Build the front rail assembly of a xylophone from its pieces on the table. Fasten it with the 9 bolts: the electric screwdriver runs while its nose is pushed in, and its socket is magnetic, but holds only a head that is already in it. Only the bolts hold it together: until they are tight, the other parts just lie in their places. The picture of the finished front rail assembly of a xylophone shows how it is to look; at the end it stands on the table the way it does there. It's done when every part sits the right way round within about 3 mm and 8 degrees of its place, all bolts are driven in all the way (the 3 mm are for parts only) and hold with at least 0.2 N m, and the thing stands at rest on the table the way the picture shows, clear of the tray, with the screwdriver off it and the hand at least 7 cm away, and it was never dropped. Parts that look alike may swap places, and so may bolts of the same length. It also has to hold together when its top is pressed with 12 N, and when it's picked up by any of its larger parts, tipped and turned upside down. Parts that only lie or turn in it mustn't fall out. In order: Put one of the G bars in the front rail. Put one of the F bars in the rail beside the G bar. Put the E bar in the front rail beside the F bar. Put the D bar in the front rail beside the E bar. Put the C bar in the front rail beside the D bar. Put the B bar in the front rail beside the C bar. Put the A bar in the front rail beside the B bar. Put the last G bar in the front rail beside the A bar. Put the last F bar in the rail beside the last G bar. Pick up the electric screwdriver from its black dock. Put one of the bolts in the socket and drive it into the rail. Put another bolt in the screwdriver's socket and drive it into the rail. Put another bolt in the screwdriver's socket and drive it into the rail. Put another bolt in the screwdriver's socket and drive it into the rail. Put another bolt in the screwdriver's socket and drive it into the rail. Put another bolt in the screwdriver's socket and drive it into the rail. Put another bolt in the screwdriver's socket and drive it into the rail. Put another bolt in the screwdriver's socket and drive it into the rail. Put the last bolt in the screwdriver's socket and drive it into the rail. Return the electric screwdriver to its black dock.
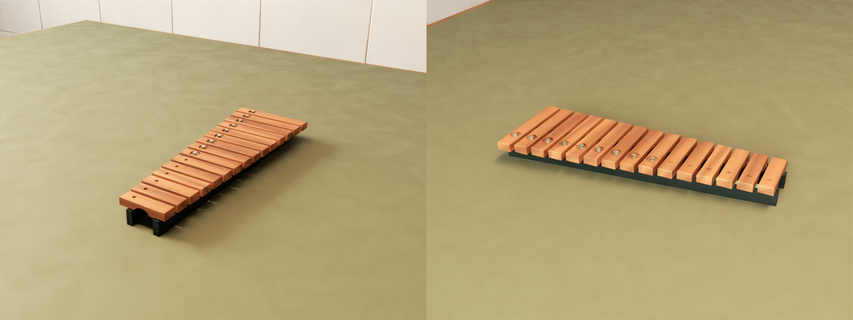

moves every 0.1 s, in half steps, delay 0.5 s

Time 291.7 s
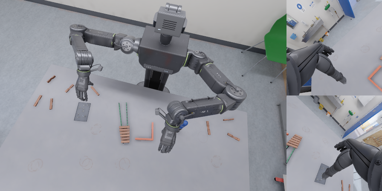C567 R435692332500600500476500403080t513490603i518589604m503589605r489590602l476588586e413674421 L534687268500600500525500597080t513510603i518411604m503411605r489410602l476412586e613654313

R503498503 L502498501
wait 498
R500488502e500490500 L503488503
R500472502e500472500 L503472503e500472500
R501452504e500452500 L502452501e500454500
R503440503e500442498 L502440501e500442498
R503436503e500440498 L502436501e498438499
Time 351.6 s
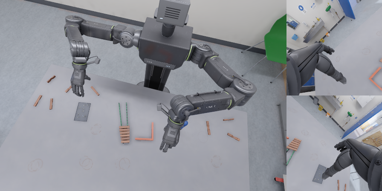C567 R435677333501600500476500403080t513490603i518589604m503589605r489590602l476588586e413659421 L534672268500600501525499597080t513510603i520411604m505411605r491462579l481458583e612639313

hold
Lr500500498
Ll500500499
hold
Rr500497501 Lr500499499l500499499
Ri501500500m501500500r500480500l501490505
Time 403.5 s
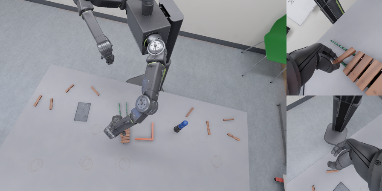C567 R446710402435573520576563517024t513521604i520558605m506558605r492534555l482533550e428632447 L472771309499600503480503402012t513471604i519447605m505447605r492464547l482465543e515682312

hold
hold
hold
hold
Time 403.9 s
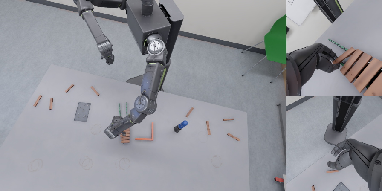C567 R447710403435573520576563517024t513521604i520558605m506558605r492534555l482533550e428632447 L472775309499600503480503402012t513471604i519447605m505447605r492464547l482465543e514684313

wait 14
Lt500494498i500503499m500503499
Lt501500500i500501500m500501500
Lt500501500i500499500m500499500
Lt500501500i500498500m500498500
Lt500502500i500497500m500497500
Lm500497500
Lt500503500m500498500
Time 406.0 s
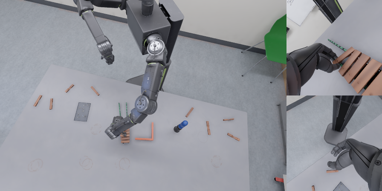C567 R447710403435573520576563517024t513521604i520558605m506558605r492534555l482533550e428632447 L473775309499600503480503402012t513472604i519447606m505447605r492464547l482465543e515684313

Lm500499500r500500503l501502502
L499498504498500500500t499503500r500502505l500501505
L493498506496500499500m500501500r500503505l500501503
L489498507i501500500r500502504l500500502
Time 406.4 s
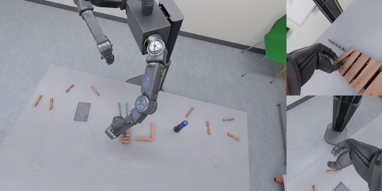C567 R447710403435573520576563517024t513521604i520558605m506558605r492534555l482533550e428632447 L473775309499600503480503402017t513474604i519444606m505444605r492464547l482465543e515684313

L485498506496500499500r500500503l500500501
L486496503496500499500
L489498499r500500502l500500501
L494498493l500500501
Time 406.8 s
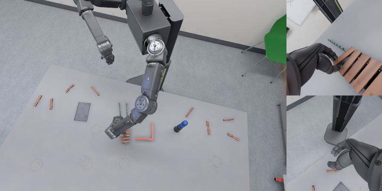C567 R447710403435573520576563517024t513521604i520558605m506558605r492534555l482533550e428632447 L473775309499600502480502402021t513477604i519443606m505443605r492465550l482467546e515684313

L497498488i499501499l500500501
L497498488l500500501
L497498488l500500501
L498498490l501500502
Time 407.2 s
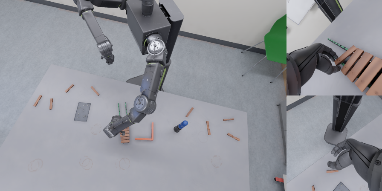C567 R447710403435573520576563517024t513521604i520558605m506558605r492534555l482533550e428632447 L470775309500600500480500402021t513478604i520443606m505444605r492466554l482467547e513684313

L498498492t500502501
hold
Lt501502501
hold
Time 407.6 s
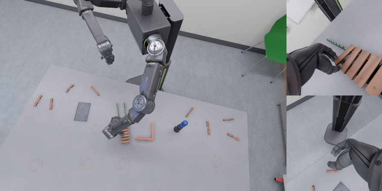C567 R447710403435573520576563517024t513521604i520558605m506558605r492534555l482533550e428632447 L469775307500600500480500402020t512477604i520444605m505444605r492466555l482467548e512685313

hold
hold
Lt501500500
hold
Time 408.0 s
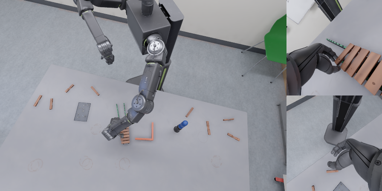C567 R447710402435573520576563517024t513521604i520558605m506558605r492534555l482533550e428632447 L469775306500600500480500402022t512478605i519444605m505444605r492466555l482467550e511685314

hold
hold
Lt502500499
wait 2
Lt501500500
Lt500501500i500499500
Lt500497499i500501500m500502499
Lt500492498i500503499m500504498r500500498l500500498
Lt501487497i500506499m500506498
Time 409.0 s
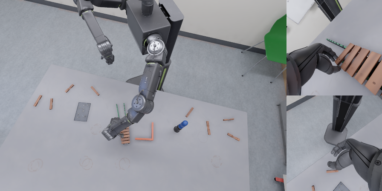C567 R447710403435573520576563517024t513521604i520558605m506558605r492534555l482533550e428632447 L469775306500600500480499402022t513478604i519444605m505444605r492466555l482467550e511685314

Lr500500497
Lt500498500i500502500m500501500l501500498
Lt499502501i500501500r500500498
Lm500499501r500500498l500500498
Lr500499498
Lt500501500r500499499
Lr500499501
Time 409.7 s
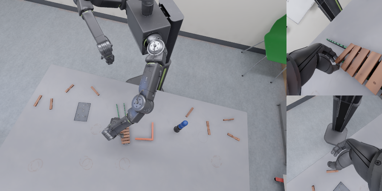C567 R447710403435573520576563517024t513521604i520558605m506558605r492534555l482533550e428632447 L469775306500600500480499402012t514472603i520445605m505448604r492466553l482467548e511685314

Lt500501500r500500502l500500501
Ll500500502
Lr500500502
Lt500501500
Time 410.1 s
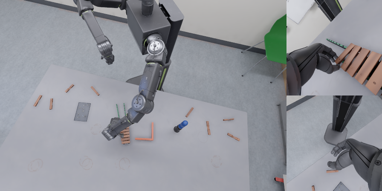C567 R447710403435573520576563517024t513521604i520558605m506558605r492534555l482533550e428632447 L469775306500600500480499402015t513474604i520445605m505447604r492466551l482467546e511685314

Ll500500501
Lr500500501
Lt500501500i500498500m500497500
hold
hold
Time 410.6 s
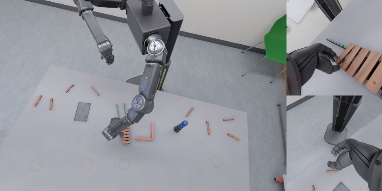C567 R447710403435573520576563517024t513521604i520558605m506558605r492534555l482533550e428632447 L469775306500600500480499402016t513475604i520445605m505447605r492466552l482467548e511685314

Lt500502501m500498501r500500501l500500501
hold
hold
Lr500501501
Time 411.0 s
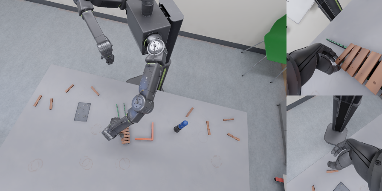C567 R447710403435573520576563517024t513521604i520558605m506558605r492534555l482533550e428632447 L469775306500600500480499402017t513476604i520445605m505447605r492466554l482467549e511685314

hold
Ll501500501
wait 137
L500496502
L494496501
L492496500
L494496500
L499496496
L502498493
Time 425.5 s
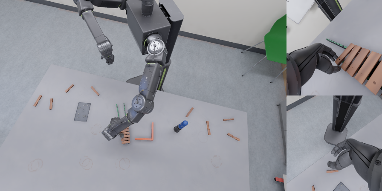C567 R447710403435573520576563517024t513521604i520558605m506558605r492534555l482533550e428632447 L469775306500600500480499402022t513478605i520444605m505443606r492467556l483467550e511685314

L502498493
hold
hold
hold
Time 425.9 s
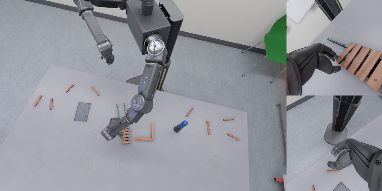C567 R447710403435573520576563517024t513521604i520558605m506558605r492534555l482533550e428632447 L468775305500600500480500402022t513478605i520444605m505443606r492467556l483467550e510686314

hold
hold
hold
hold
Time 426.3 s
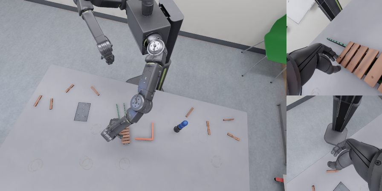C567 R447710402435573520576563517024t513521604i520558605m506558605r492534555l482533550e428632447 L468775304500600500480500402022t513478605i520444605m505443606r492467556l483467550e509686315

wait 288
L501488504
L501470506
L506444507500494500500
L518420508500488500500e553442472
L537416507500478500500
L557426506500466500500
L572442506502458500500
L578452505502454500500
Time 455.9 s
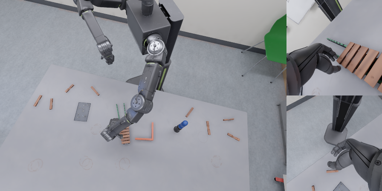C567 R446710402435573520576563517024t513521604i520558605m506558605r492534555l482533550e428632447 L468773304500600499480499402022t513478605i520444605m505443606r492467556l483467550e510685314

L577456503502454500500
L577458501502454500500
L574458500502454500500
L574460500500454500500
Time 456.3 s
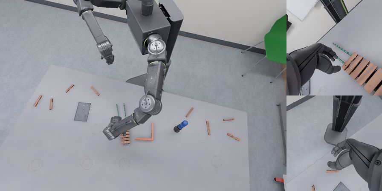C567 R447710403435573520576563517024t513521604i520558605m506558605r492534555l482533550e428632447 L473760305500600499491499400022t513478605i520444605m505443606r492467556l483467550e523675309

L570462499500454500500
L567462497500454500500
L563464496502454501500i500499501m500499500
L558466493502454501500
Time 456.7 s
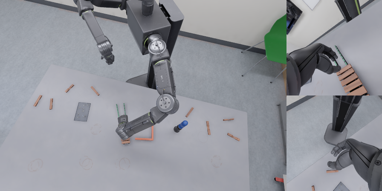C567 R447710402435573520576563517024t513521604i520558605m506558605r492534555l482533550e428632447 L486752305500600499518499402022t513478605i520444605m505443606r492467556l483467550e543669309

L556468492502454500500e571488542
L553470490500454500500
L548472488500454500500t500501500
L544472487500454500500
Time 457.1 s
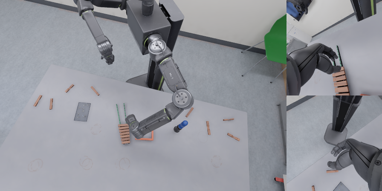C567 R447710403435573520576563517024t513521604i520558605m506558605r492534555l482533550e428632447 L498746304500600499544499410022t513478605i520444605m505443606r492467556l483467550e561664314

L538476486500454500500
L533478483500454500500
L529478482500454500500
L526480481500454500500
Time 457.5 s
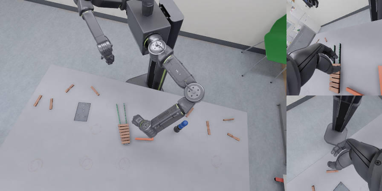C567 R447710403435573520576563517024t513521604i520558605m506558605r492534555l482533550e428633448 L508740302500600500567500426023t513478605i520443606m505442606r492467556l483467550e574662322

L520480480500454500500
L515482480500454500500
L512482476500454500500i500499500m500499500
L508484473498454500500
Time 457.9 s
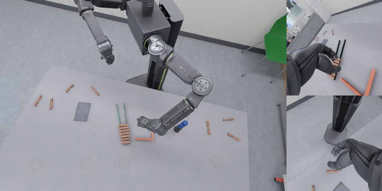C567 R447710403435573520576563517024t513521604i520558605m506558605r492534555l482533550e428633448 L514736300500600500585500448024t513479605i520443606m505442606r492467556l483467550e582659329

L505486472499454502500
L501488473499454502500
L501490471500454502500
L498490469500454500500
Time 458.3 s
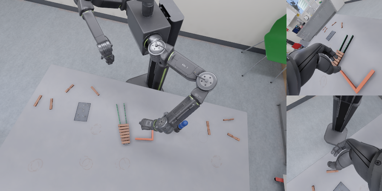C567 R447710403435573520576563517024t513521604i520558605m506558605r492534555l482533550e428633448 L518733296501600500596500473024t513479605i520443606m505442606r492467556l483467550e587656333

L494492469500454500500
L489492466498454500500
L487494464498454500500t500501500
L486494462498454499500
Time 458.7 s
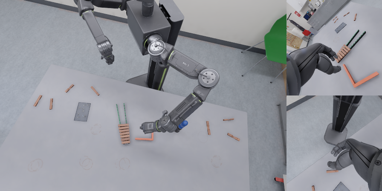C567 R447710403435573520576563517024t513521604i520558605m506558605r492534555l482533550e428633448 L519731290500600500600500501025t513479605i520442606m505441606r492467556l483467550e588653336

L484494463498454499500
L484494463498454500500
L483496465498458500500
L484496471499462502500
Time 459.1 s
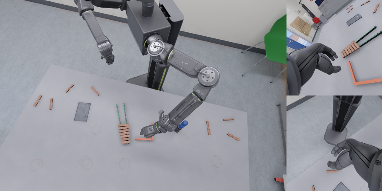C567 R447710403435573520576563517024t513521604i520558605m506558605r492534555l482533550e428633448 L518730284500600501596500528025t513479605i520442606m505441606r492467556l483467550e586648334

L485500481500472502500
Le445466479
Le472484487
hold
